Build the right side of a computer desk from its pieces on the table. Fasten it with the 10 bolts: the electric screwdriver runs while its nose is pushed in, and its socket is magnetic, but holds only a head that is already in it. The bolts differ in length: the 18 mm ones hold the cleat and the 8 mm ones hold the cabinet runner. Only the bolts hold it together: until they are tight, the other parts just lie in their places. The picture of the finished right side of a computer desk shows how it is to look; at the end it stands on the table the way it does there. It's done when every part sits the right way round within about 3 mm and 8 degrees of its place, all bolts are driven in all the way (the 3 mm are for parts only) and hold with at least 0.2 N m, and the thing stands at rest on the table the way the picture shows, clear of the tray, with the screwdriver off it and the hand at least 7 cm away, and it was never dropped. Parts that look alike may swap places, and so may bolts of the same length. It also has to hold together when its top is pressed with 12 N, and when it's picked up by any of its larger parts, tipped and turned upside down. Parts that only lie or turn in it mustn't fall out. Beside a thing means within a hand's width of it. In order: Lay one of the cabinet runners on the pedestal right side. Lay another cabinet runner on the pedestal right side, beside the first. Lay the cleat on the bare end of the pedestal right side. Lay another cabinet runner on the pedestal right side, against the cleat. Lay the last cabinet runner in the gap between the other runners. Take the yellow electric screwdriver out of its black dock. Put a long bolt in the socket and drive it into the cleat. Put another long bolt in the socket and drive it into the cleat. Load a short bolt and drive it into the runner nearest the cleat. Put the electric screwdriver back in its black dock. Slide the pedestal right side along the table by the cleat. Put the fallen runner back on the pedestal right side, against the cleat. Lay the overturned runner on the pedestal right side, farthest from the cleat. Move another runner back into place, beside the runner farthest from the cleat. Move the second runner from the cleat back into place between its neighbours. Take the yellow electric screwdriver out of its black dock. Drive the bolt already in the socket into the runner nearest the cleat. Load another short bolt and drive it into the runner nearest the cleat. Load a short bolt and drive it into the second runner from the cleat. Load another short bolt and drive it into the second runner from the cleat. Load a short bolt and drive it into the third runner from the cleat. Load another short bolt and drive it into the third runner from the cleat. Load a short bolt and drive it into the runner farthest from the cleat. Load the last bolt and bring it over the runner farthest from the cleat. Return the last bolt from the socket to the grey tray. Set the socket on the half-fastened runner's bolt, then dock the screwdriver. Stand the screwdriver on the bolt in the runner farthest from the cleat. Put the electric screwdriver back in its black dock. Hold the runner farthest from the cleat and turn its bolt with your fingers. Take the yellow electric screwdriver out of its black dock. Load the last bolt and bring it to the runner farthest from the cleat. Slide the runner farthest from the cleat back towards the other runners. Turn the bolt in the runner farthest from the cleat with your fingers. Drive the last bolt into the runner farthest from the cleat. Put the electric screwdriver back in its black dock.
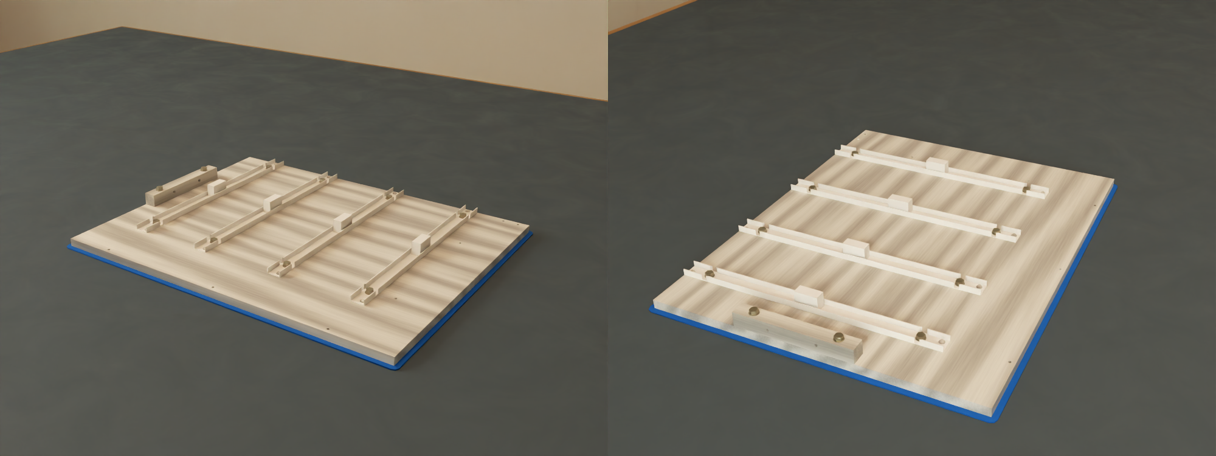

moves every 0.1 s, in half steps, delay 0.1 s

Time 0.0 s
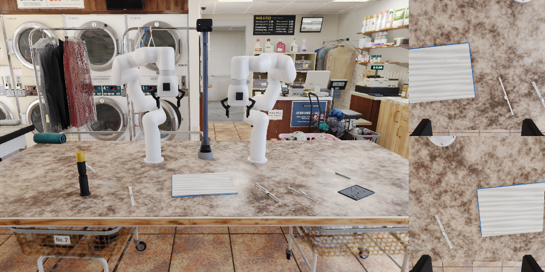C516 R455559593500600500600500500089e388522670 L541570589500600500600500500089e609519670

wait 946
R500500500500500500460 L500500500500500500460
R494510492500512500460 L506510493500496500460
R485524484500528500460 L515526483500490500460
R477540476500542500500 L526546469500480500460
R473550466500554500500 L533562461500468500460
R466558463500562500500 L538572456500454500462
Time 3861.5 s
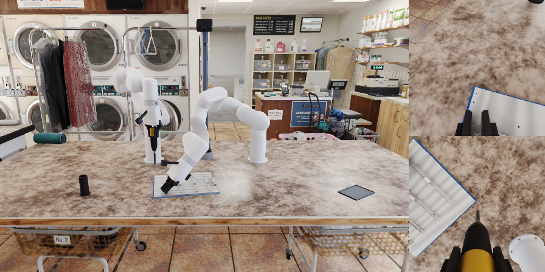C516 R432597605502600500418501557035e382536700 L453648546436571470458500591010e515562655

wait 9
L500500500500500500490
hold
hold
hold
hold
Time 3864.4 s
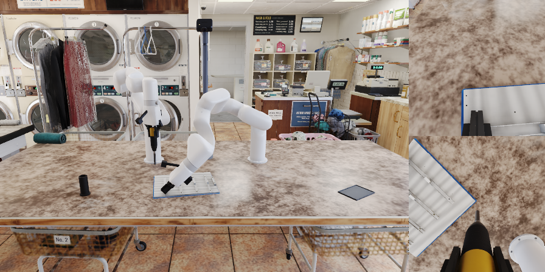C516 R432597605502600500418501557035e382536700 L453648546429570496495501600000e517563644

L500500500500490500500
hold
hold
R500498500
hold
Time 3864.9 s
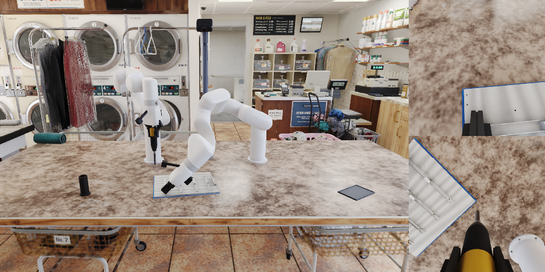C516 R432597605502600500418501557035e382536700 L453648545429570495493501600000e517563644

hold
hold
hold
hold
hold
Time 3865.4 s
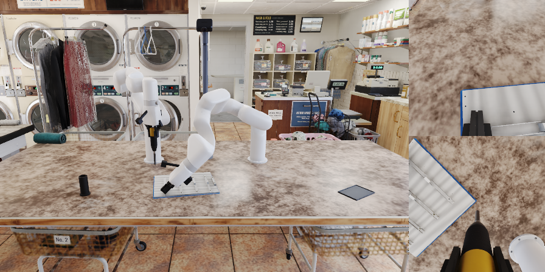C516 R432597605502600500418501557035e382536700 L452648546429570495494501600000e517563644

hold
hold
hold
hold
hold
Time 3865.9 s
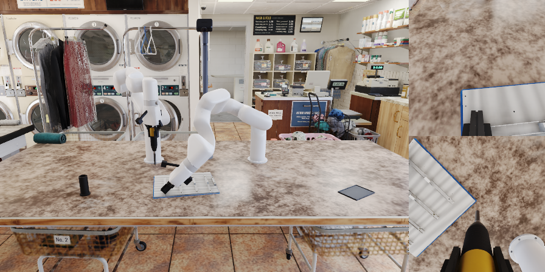C516 R432597605502600500418501557035e382536700 L452648546429570495494501600000e517563644

hold
hold
hold
hold
hold
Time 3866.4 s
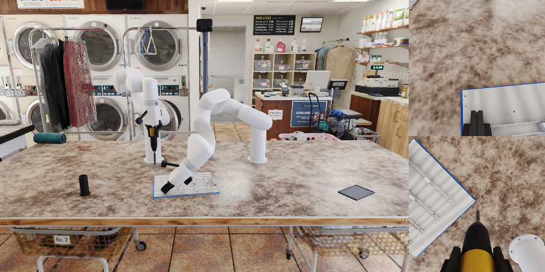C516 R432597605502600500418501557035e382536700 L452648546429570495494501600000e517563644

hold
hold
hold
hold
hold
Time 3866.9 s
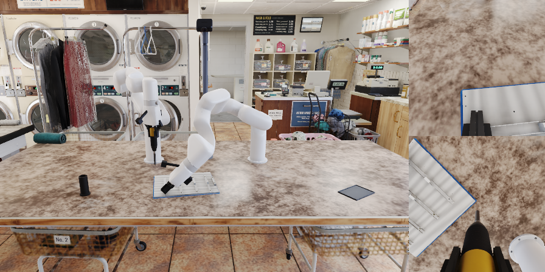C516 R432597605502600500418501557035e382536700 L452648546429570495494501600000e517563644

hold
hold
hold
hold
hold
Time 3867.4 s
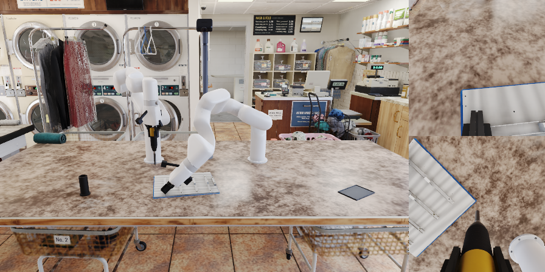C516 R432597605502600500418501557035e382536700 L452648546429570495494501600000e517563644

hold
hold
hold
hold
hold
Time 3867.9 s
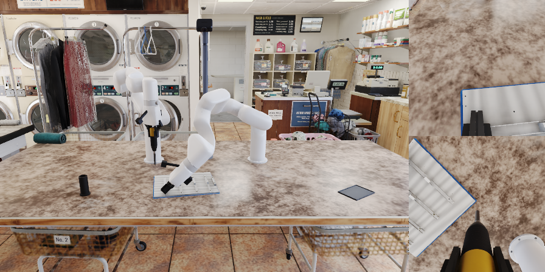C516 R432597605502600500418501557035e382536700 L452648546429570495494501600000e517563644

hold
hold
hold
hold
hold
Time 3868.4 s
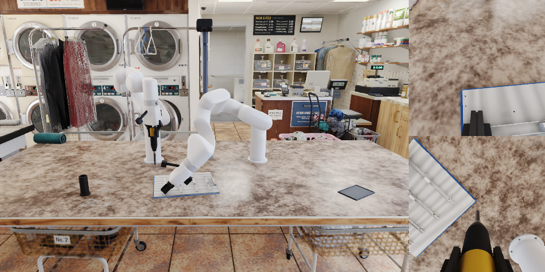C516 R432597605502600500418501557035e382536700 L453648546429570495494501600000e517563644

hold
hold
hold
L500498500
L500496500
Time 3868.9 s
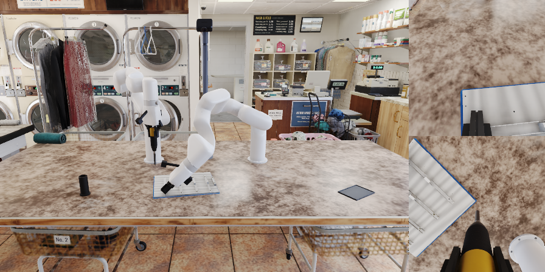C516 R432597605502600500418501557035e382536700 L453648546429570495494501600000e517563644

L500494500
L500492500500500500514
L500494498500500500510
L500496500
L499498504500488500500
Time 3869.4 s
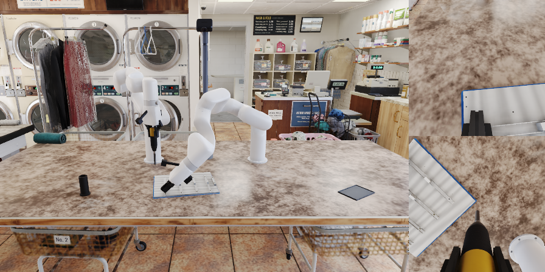C516 R432597605502600500418501557035e382536700 L453647546429570495494501600003e517563644

L496500507500472498500
L496504507500464498500
L501504502500466500500
L502502499500478500500
L498502501500492500500
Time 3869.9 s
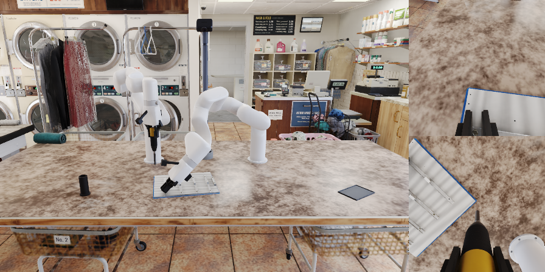C516 R432597605502600500418501557035e382536700 L452647547433571478469500595010e516562652

hold
hold
hold
hold
hold
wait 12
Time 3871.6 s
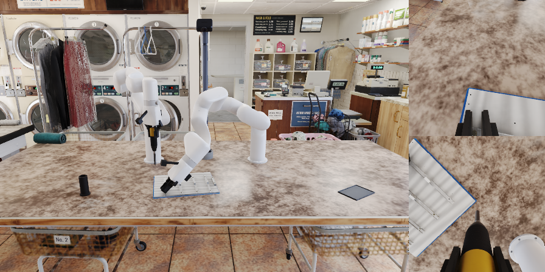C516 R432597605502600500418501557035e382536700 L452648547433571477468500595010e515562653

hold
hold
hold
hold
hold
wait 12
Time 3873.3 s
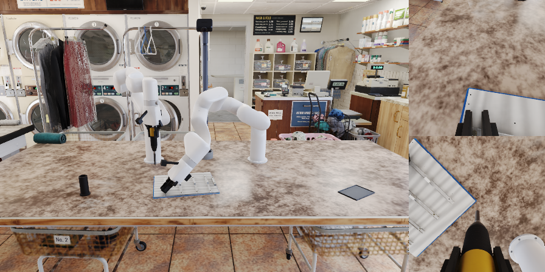C516 R432597605502600500418501557035e382536700 L452648547433571477468500595010e515562653

hold
hold
hold
hold
hold
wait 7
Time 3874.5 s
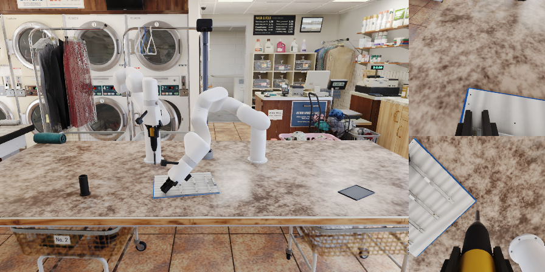C516 R432597605502600500418501557035e382536700 L452648547433571477468500595010e515562653

hold
hold
hold
hold
hold
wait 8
